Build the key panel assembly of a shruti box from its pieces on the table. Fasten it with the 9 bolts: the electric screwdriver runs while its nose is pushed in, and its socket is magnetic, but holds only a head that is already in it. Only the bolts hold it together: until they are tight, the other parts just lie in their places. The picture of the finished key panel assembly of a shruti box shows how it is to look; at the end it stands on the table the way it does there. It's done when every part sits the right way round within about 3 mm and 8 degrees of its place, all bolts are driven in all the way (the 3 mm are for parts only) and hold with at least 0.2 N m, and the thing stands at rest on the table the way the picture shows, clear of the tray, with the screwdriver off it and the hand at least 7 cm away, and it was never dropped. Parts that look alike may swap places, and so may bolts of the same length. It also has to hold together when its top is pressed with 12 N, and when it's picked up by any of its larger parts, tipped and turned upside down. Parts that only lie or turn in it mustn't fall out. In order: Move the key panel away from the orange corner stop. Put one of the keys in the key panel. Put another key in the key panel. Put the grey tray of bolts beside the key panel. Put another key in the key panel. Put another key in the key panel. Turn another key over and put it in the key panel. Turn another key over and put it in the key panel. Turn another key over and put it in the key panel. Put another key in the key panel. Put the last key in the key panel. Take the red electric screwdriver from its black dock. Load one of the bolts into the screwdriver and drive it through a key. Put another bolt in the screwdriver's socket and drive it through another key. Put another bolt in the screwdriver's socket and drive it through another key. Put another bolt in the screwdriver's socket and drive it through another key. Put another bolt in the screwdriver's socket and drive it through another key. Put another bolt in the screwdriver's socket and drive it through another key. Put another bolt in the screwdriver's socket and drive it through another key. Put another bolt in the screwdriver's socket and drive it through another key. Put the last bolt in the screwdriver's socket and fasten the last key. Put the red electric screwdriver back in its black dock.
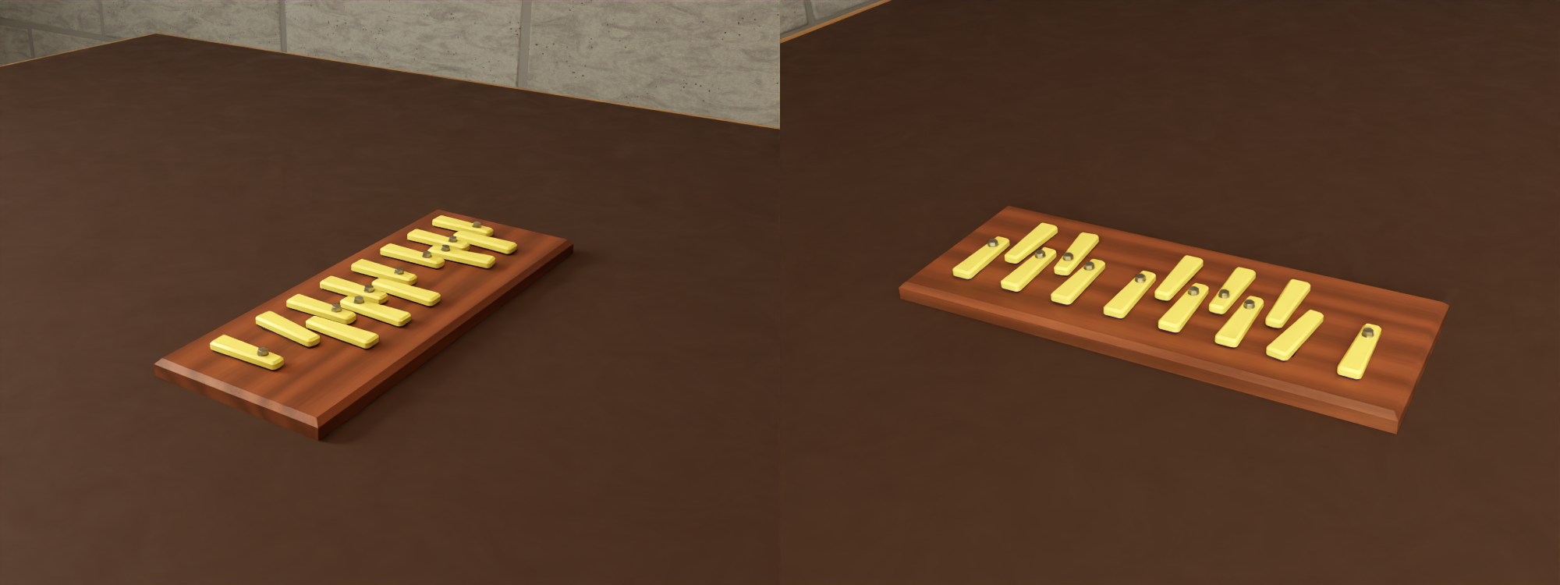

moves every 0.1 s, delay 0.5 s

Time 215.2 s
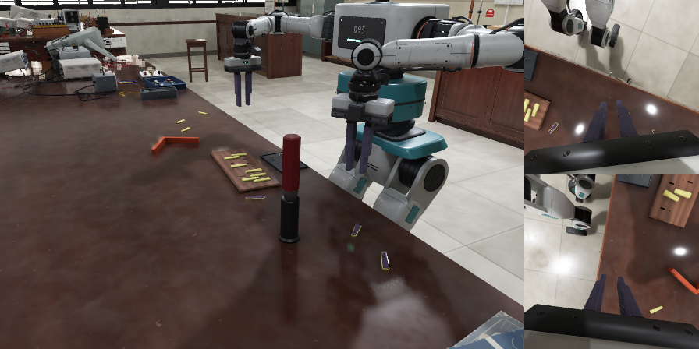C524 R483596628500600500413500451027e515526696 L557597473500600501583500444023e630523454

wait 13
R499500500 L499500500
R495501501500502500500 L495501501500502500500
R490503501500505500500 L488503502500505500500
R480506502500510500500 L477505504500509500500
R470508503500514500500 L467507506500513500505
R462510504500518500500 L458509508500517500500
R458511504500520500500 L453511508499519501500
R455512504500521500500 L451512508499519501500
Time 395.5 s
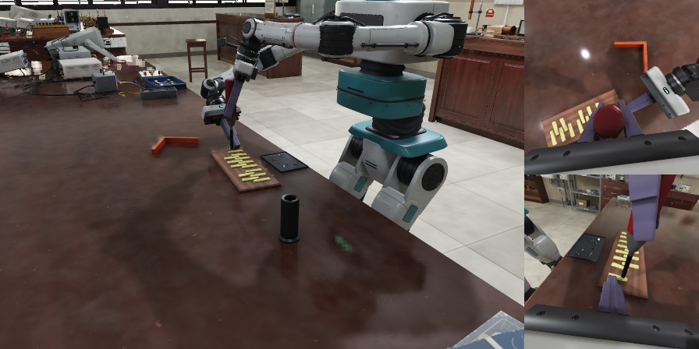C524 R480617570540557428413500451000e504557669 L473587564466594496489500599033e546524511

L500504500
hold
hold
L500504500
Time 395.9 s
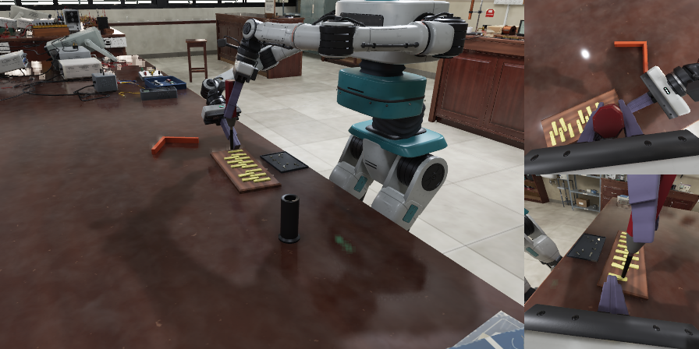C524 R480617570540557428413499451000e504557669 L473588564466594496489500599033e546524511

hold
hold
hold
hold
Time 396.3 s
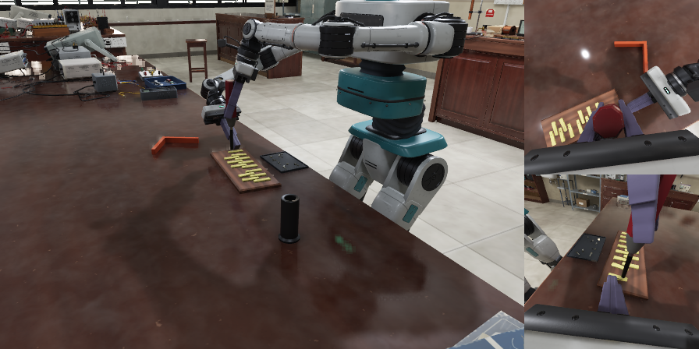C524 R480617570540557428413499451000e504557669 L473588564466594496489500599033e546525511

L500504500
hold
hold
L500504500
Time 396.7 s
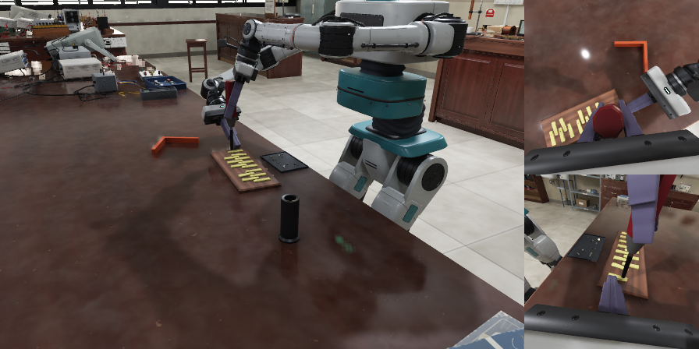C524 R480617570540557428413499451000e504557669 L473588564466594496489500599033e546525511

hold
hold
L500504500
hold
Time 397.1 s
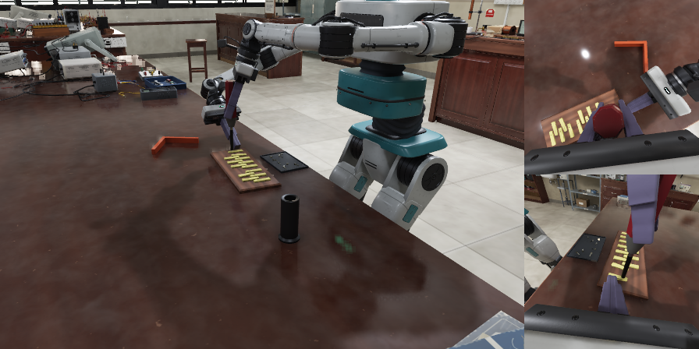C524 R480617570540557428413500451000e504557669 L473588564466594496489500599033e546525511

hold
L500504500
hold
L500505500
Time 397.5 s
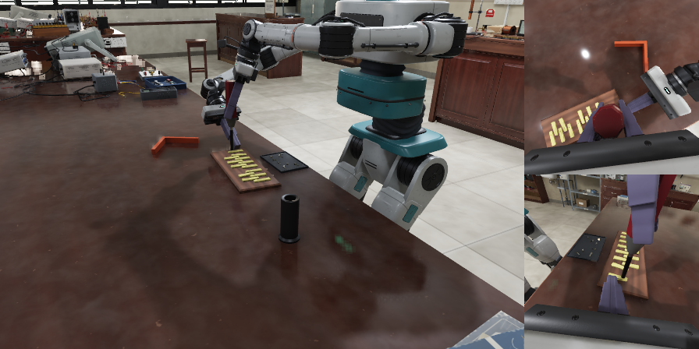C524 R480617570540557428413500451000e504557669 L473588564466594496489500599033e546525511

hold
hold
hold
hold
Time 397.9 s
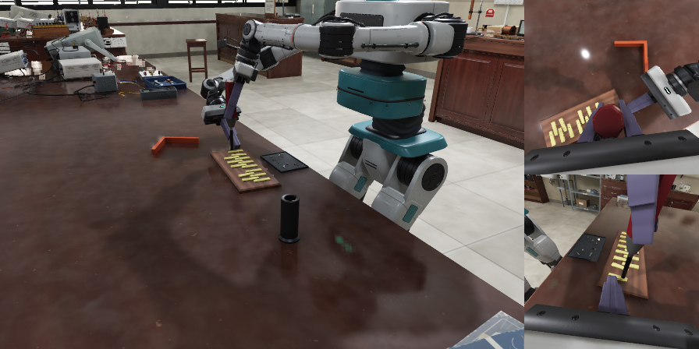C524 R480617570540557428413500451000e504557669 L473589564466594496489500599033e546525511

hold
hold
hold
L500504500
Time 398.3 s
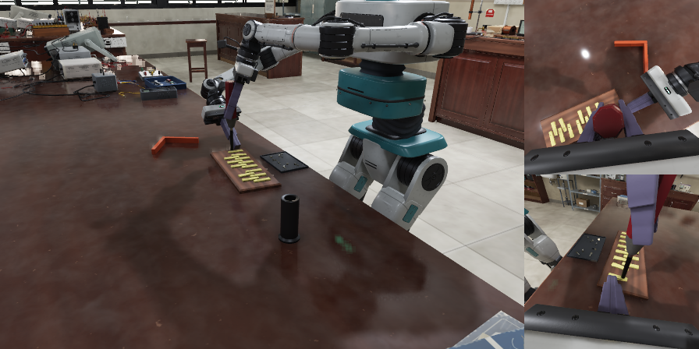C524 R480617570540557428413499451000e504557669 L473589564466594496489500599033e546525511

hold
hold
hold
hold
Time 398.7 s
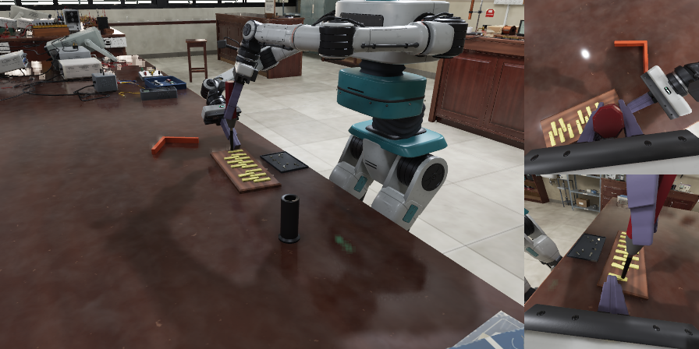C524 R480617570540557428413500451000e504557669 L473589564466594496489500599033e546525511

L500504500
hold
hold
L500504500
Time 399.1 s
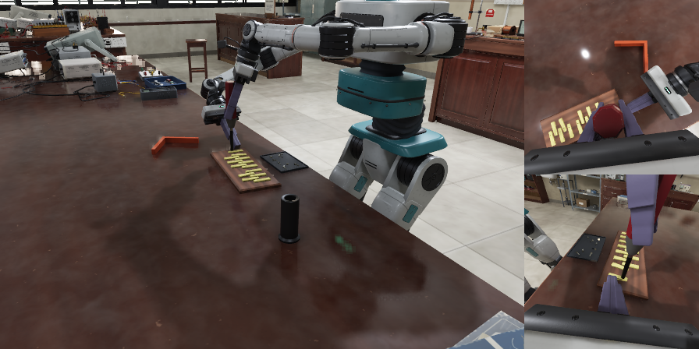C524 R480617570540557428413500451000e504557669 L473589564466594496489500599033e546525511

hold
hold
L500504500
hold
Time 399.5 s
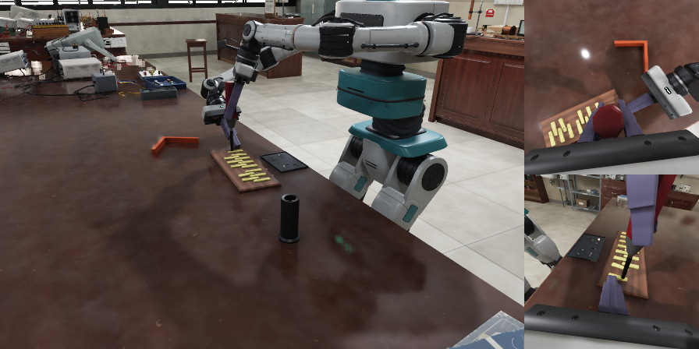C524 R480617570540557428413500451000e504557669 L473589564466594496489500599033e546525511

hold
hold
hold
hold
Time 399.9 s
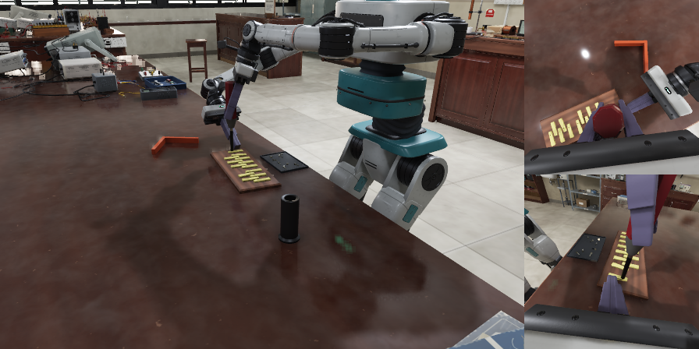C524 R480617570540557428413500451000e504557669 L473589564466594496489500599033e546525511

hold
hold
hold
hold
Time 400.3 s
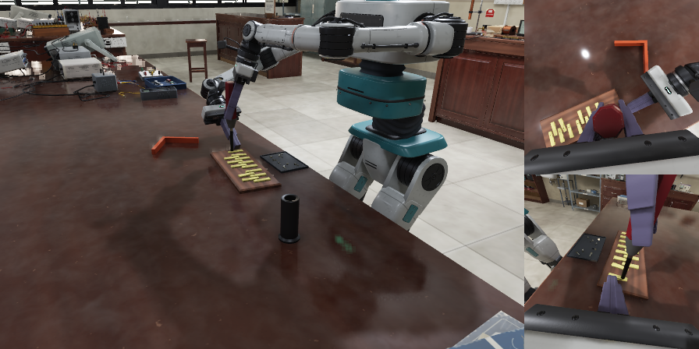C524 R480617570540557428413500451000e504557669 L473589564466594496489500599033e546525511

hold
hold
hold
hold
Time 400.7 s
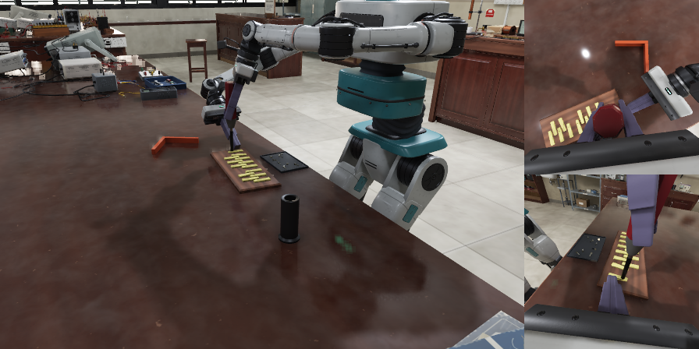C524 R480617570540557428413500451000e504557669 L473589564466594496488500599033e546525511

hold
hold
hold
hold
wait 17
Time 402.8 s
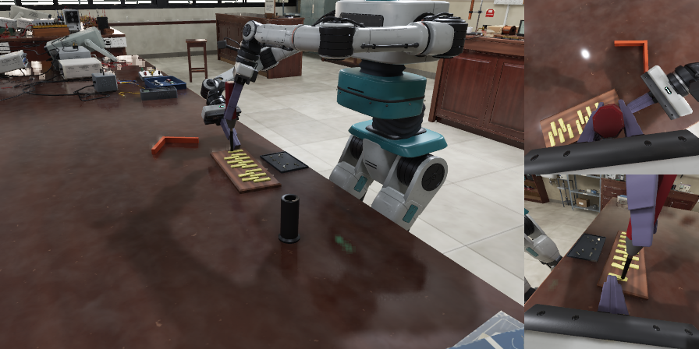C524 R480617570540557428413500451000e504557669 L473589564466594496489500599033e546525511

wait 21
L500503500
L500500500
L500496500
L500494500
L500488500
L501478499
R500500501 L505475494501499501500
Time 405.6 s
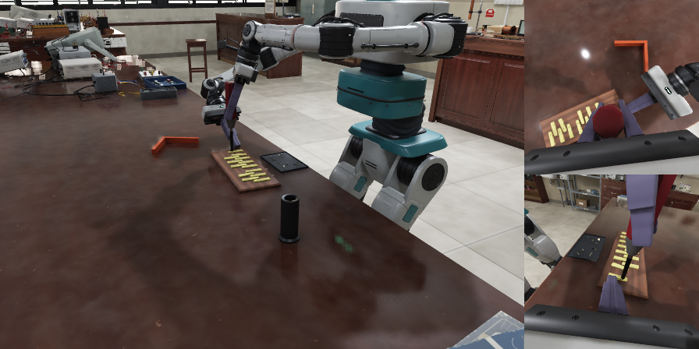C524 R480617570540557428413500451000e504557669 L473589564466594496489500599033e546525511

R500495502 L515479482503497501500
R500489502502501501500 L523484471505495502500
R502485499507502504500 L527488466506495502500
R506487496513504506514 L528491464506495501500
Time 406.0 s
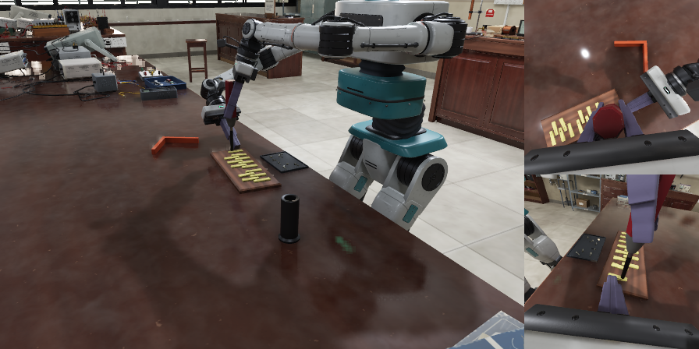C524 R480617570540557428413500451000e504557669 L473587564466594496489500599033e546524511

R510493492520506509507 L528493463506494501500
R515498489526508512508 L528494462506494501500
R517499489528509512500e481473477 L528495461506494501500
R518500490529510511500 L528495461507494502500
